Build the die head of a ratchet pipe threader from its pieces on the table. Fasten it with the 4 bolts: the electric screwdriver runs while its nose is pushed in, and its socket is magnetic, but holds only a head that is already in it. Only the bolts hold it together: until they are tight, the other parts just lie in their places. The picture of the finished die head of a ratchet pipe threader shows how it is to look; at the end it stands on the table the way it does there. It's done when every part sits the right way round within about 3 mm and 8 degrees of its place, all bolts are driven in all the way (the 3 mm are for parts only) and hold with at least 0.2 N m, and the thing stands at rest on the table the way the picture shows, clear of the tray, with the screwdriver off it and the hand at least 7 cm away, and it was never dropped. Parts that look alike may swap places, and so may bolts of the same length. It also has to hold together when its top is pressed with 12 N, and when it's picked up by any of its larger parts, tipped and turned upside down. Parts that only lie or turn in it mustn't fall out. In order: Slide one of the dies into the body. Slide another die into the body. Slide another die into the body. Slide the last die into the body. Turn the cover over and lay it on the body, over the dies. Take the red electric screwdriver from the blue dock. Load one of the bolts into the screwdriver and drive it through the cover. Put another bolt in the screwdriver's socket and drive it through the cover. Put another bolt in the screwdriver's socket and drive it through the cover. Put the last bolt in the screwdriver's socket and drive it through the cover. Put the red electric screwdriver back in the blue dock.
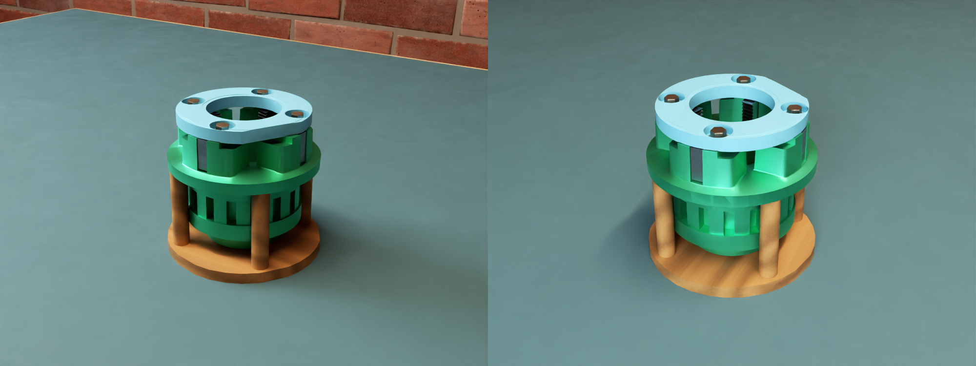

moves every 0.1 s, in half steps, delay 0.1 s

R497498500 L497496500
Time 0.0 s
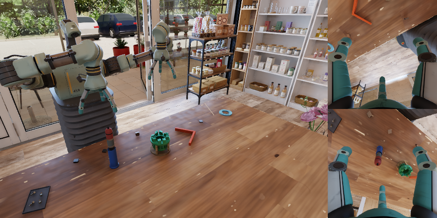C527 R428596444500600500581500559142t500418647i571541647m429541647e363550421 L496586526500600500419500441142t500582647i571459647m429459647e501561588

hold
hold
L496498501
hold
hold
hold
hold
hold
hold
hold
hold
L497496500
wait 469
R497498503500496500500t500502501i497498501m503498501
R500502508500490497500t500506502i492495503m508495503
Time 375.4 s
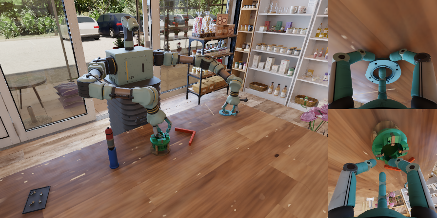C527 R497641457527594520533471590034t500475647i522512647m478513647e412579461 L624676570500600500538500407037t500526632i523487632m477487632e578590617

Li501500501
hold
L499496501
hold
Lm499499501
hold
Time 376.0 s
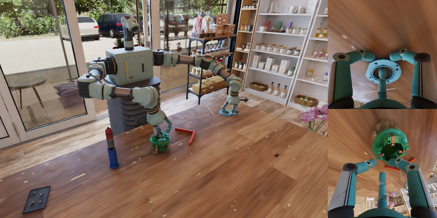C527 R497641458527594520533471590034t500475647i522512647m478513647e412579461 L624675570500600500538500407038t500527632i523487633m477487633e578590617

Lt500495500i496502500m504502500
hold
Li496502500m504502500
Lt500497500i496502500m504502500
Li496502500m504502500
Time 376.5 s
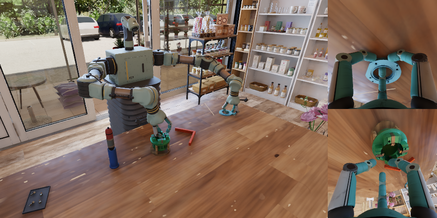C527 R497641457527594520533471590034t500475647i522512647m478513647e412579461 L624676570500600500538500407029t500522632i520489633m481489632e578590617

Lt500502500i496503500m504502500
Li498501500m499500500
Lt500497498i496502497m505503497
Lt500492496i491505493m510505493
Lt500489494i487507490m514508490
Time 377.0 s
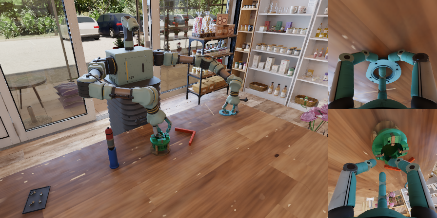C527 R497641458527594520533471590034t500475647i522512647m478513647e412579461 L624675570500600500538500407026t500522632i517491633m482490633e578590617

Lt500491495i487506492m514508491
Li488504493
Li488502494
L496496501500500500500
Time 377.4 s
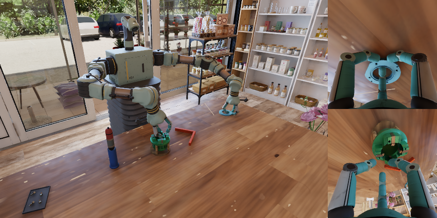C527 R497641457527594520533471590034t500475647i522512647m478513647e412579461 L624676570500600500538500407022t500520631i516494631m482490632e578590617

Li488501494
hold
Li488500494
hold
Lm514509491
Li488499494
hold
hold
Li487498494
Lm514509490
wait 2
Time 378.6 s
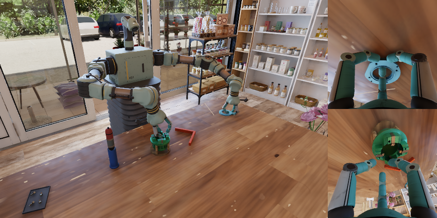C527 R497641457527594520533471590034t500475647i522512647m478513647e412579461 L624676570500600500538500407022t500519631i515494631m482490632e578590617

Li487497494
hold
Lm514510490
hold
Li487496495
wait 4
Li487495495
hold
hold
Lm514511489
hold
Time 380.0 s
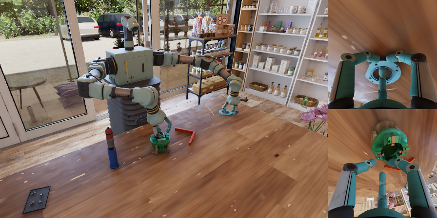C527 R497641458527594520533471590034t500475647i522512647m478513647e412579461 L624676570500600500538500407022t500519631i514493631m481490632e578590617

Li488497495
Lm515510489
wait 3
Li489498495
hold
Lm516509489
Li490498496
hold
L497496500
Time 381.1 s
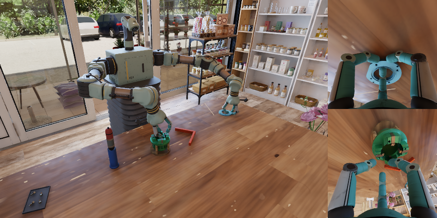C527 R497641458527594520533471590034t500475647i522512647m478513647e412579461 L624676570500600500538500407022t500518631i514492631m480490632e578590617

hold
hold
Lt500495497
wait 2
L496492499499504496500
L494488494497508489500
R496496501501500499500 L490478490494514477500
R494494503t500499500 L487472487491522469500
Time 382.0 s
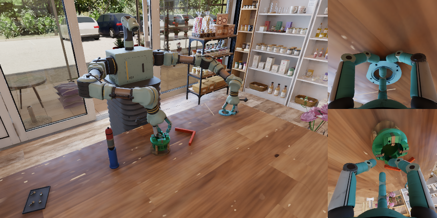C527 R497641457527594520533471590034t500475647i522512647m478513647e412579461 L624675569503600499536498407022t500518631i514492631m480490632e578589619

R493494504501502499500 L481466485488530463500m517509488
R493494504501502499500 L477466480488536463500
R494494503 L474468478485542466500m517508488
R494494503503502497500i501501500m499500500 L474470478485546469500
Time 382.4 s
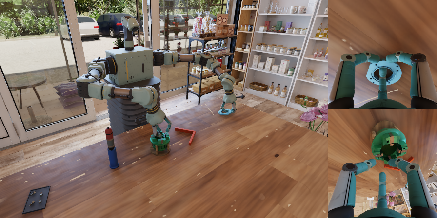C527 R497640458528594521534470589034t500474647i522512647m478513647e411579460 L622670566524597491518487403022t500518631i514492632m480490632e578586629

L473474479484548473500i491498496
R494496503 L470474482483548475500
R494494503501500499500 L467476485481548476500
R494494503t500499500 L467476488479550476500
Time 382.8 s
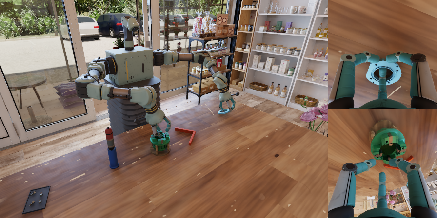C527 R496640458529593522534469589035t500474647i522513647m477513647e410579460 L618666562536589473485477404022t500518631i514492632m480490632e575585639

R494492503503502497500 L469476492476550479500
R494494503 L469476498474550480500
R494494503 L467474502473548482500m517508488
R494494503501500499500 L469476503473544485500
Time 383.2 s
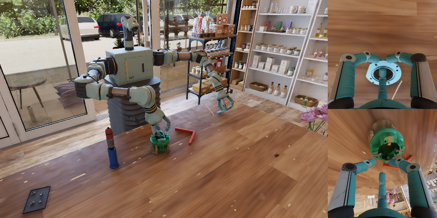C527 R496639459530593523534467588036t500474647i523513647m477513647e409580460 L613662559536578449453468418022t500518631i514492632m480490632e572586650

L480482503482528490500
hold
Le500510500
hold
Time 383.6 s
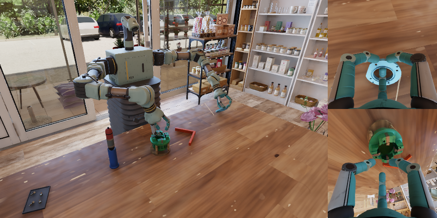C527 R495638459530592523534466588036t500473647i523513647m477513647e408580460 L609659559529568433435463433022t500518631i514492632m481489632e569586657

Le499516501
Re503496500
Le499514499
Re504494501
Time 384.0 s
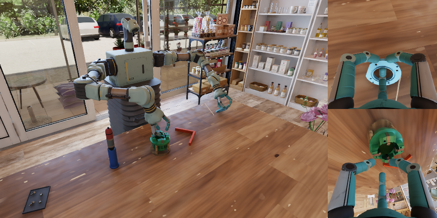C527 R496639459530592523534466588036t500473647i523513647m477513647e408581460 L609659559529569433435463433022t500518631i514492632m481489632e568587657

hold
L497492500i490499495e497514500
Lm518508487
Lt499496497e496518499
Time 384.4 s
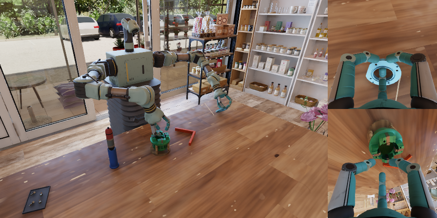C527 R496638459531592523534466588036t500473647i523513647m477513647e408580460 L609659559529569433435463433022t500518631i514492632m481489632e568589658

hold
Le496518499
Le496520499
hold
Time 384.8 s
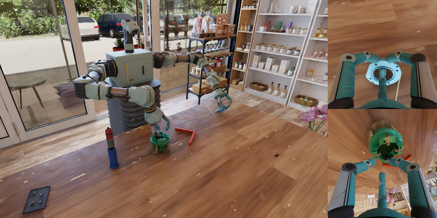C527 R495638459530592523534466588036t500473647i523513647m477513647e408580460 L609659559529569433435463433022t500518631i514492632m481489632e567591659

Le493522499
Le492526500
Le490534502
Le489546503
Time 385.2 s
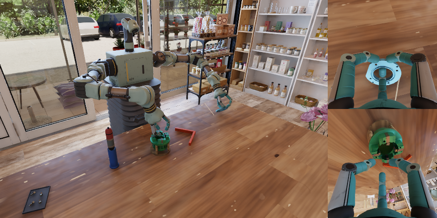C527 R496638459530592523534466588036t500473647i523513647m477513647e408579460 L609658558529569433435463434022t500518631i514492632m481489632e567593659

Le489546503
Re503510500 Le487542502
Lt499496498e486548500
Le484554499
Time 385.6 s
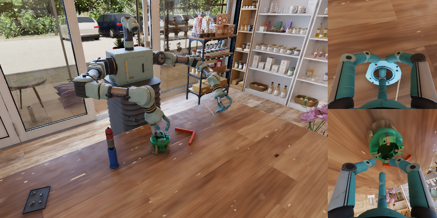C527 R496638459530592523534467588036t500473647i523513647m477513647e408579460 L609659559529569433435463433022t500518631i514492632m481489632e564600661

Le483560497
Ri501500500m499501500 L493490504496506499500e480550503
R496494501501502499500 L483482509486522495500m518508487
R494494503 L475470514473534490500e474510533
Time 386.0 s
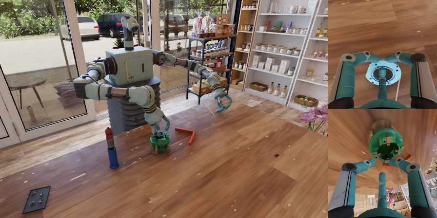C527 R495639459530592523534466588036t500473647i523513647m477513647e408580460 L609659559529568433435462434021t500518631i514492632m481489632e561609661

L475458520466538489500
R496494504500500497500t500499500 L476450519465538491500
R496494504503502497500 L478442517466536492500
R494494503 L468440510469536495500
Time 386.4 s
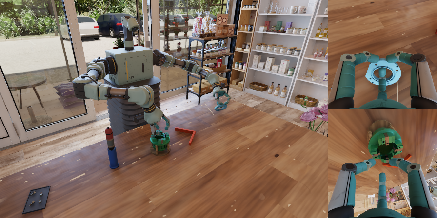C527 R495638459531592524535466587038t500473647i523513647m476514647e407580460 L605653561515553417421456457021t500518631i514492632m481489632e555612668

R493494501 L455442498477532497500
R493492501501500499500i501501500 L442448485487530499500
L428456471496526501500
R494494503503502497500 L419462463500524503500
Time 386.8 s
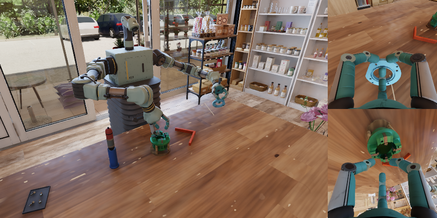C527 R495637460532591525535464586038t500473647i524514647m476514647e406580460 L598643561498539408414453482021t500518631i514492632m481489632e552618668

R494494503 L412464459503522503500t499497498
R494494503t500499500m499501500 L410464457501522501500m518508487
R494494503501500499500 L410466457501522501500
R494494503503502497500 L409466456500522503500
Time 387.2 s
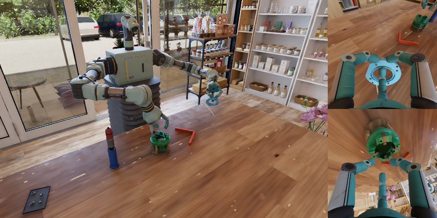C527 R494636460534591526536463586039t500472647i524514647m476514647e405580460 L582637554484540410412452494021t500518631i514492632m481489632e554615667

R494494503 L408468457499522504500
R493494504503502497500t500498500i502501500m499501500 L408468457499522504500
R489488509504502496500 L408468457497524506500
R485480513508506491500t500495500i504502500m496502500 L409466456496524504500
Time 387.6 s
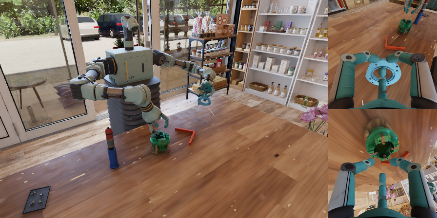C527 R494636460535590527536461585041t500471647i525514647m475515647e404581460 L565632546471539412414450506021t500518631i514492632m481489632e558613663

R475466520517510486500 L408464454496522504500
R465454527527514481500t500496500i504502500m496502500 L408464454496522504500
R452444534535518476500t500495500i506503500m494503500 L406464456493522504500
R447444540541520473500i504502500m496502500 L406468459492522506500
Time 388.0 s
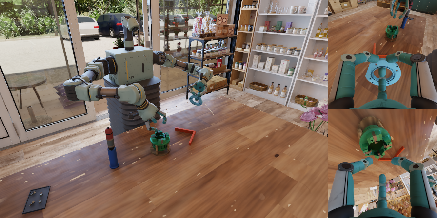C527 R490631464543584533537451579050t500466647i529516647m472517647e395582460 L549626537458536417417448520021t500518631i514492632m481489632e562615655

R444450543544520473500t500492499i507504499m493504499 L406468459492520506500
R444456546546518473500t500496499i503502499m497502499 L409468459492520506500
R444462546548516474500t500491500i509505500m491505500 L413468457492520506500
R443466547548516474500t500496500i504503500m495503500 L413468457490520507500
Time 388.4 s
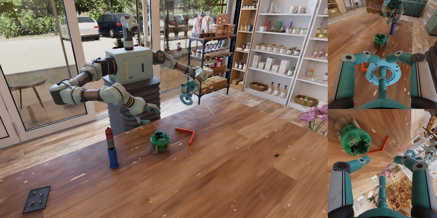C527 R481621472561565546535426558065t500459646i535520647m465520647e377589463 L532620529446530421422446533021t500518631i514492632m481489632e564622643

R444470546548514474500t500489500i510506500m490506500 L412468456490518507500
R445476547549512475500t500496500i504503500m496502500 L409468456487518507500i489499494
R447484546549508475500t500489500i510506500m491505500 L408466454487518507500
R450490543549506475500t500496500i504502500m496502500 L408468454486518509500e478544400
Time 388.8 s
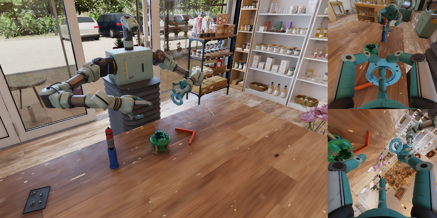C527 R472615480574538555526408529084t500450646i543525647m457525647e361596470 L515615521435522427430446546021t500518631i514492632m481489632e564630628

R455496543546504478500t500490500i509505500m491505500 L409468456486516509500
R468498544542504480500t500496500i504502500m496503500 L410468457486516509500
R486498545534502485500t500493500i507504500m493504500 L412468459486516509500
R506496542524502490500 L415470459486514509500
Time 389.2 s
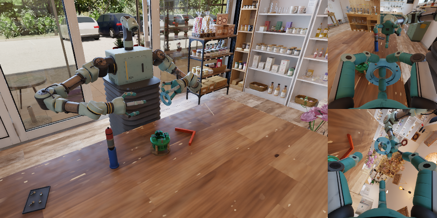C527 R463614488580511559514401500102t500441646i551530647m449529647e350601477 L498609512427512433438447558021t500518631i514492632m481489632e559637610

R523496539t500496500 L420472461486512509500
R532498534 L432474467487510507500
R530498527501498499500 L450478477490508507500
R520498517 L470486488
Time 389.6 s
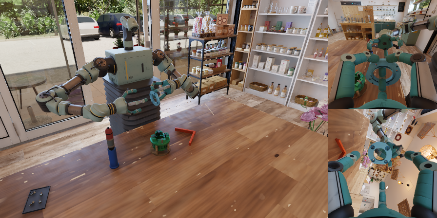C527 R466613495581501559509401489111t500436647i555532647m445532647e351605478 L483604505421503439446449567021t500518631i514492632m481489632e552642594

L486490497496502501500
R503498506
hold
hold
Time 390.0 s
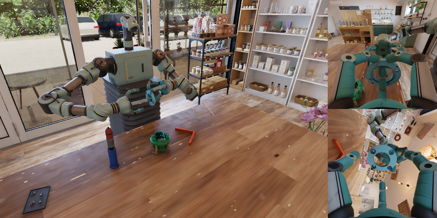C527 R469613497580500560508401489111t500436647i555532647m445532647e353606477 L479603503419500441449450570021t500518631i514492632m481489632e550643590

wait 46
Li489500494
hold
hold
hold
hold
hold
hold
hold
hold
hold
R503498506
R506498508501502499500t500501500i499500500
R513500513501502496500
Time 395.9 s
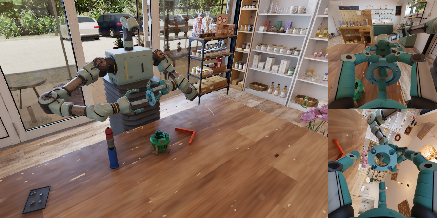C527 R469613497580500560509401489111t500436647i555532647m445532647e353606477 L479603503420500441449450570021t500518631i514492632m481489632e550643590

R520500517503502494500t500501500i499499500m501500500
R523500520504502493500
R524498521506504494500t500501500
R523498520t500503500i497498500m502498500e518514496
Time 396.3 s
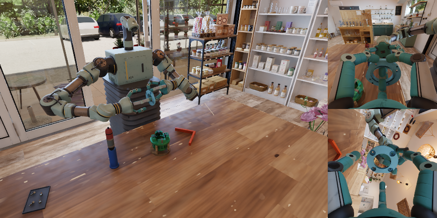C527 R472614499581496559505401487110t500437646i555532647m445532647e355609477 L479603503420500441449450570021t500518631i514492632m481489632e550643590

R523496520503502497500t500508501i490495501m509494501
R520496517t500513500i484491500m516490500
R517496517t500498500i502501500m499501500 L500498503
R514496514i507504499m493504499
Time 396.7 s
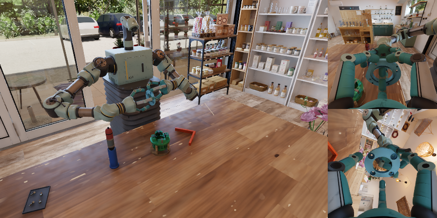C527 R476614502581493558503401484091t500445647i546527647m454527648e358612476 L479603503420500441449450570021t500518631i514492632m481489632e550642590

R511496511i510505499
Ri504502499
hold
Lm518507487
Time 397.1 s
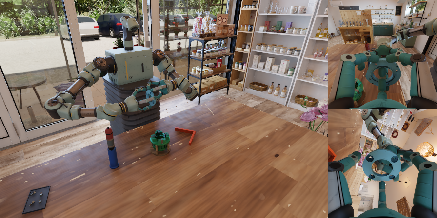C527 R478613503582493558503401484105t500439647i553530647m447530647e360613475 L479603503420500441449450570021t500518631i514492632m481489632e550642590

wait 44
Li489500493
hold
hold
Lm518507488
hold
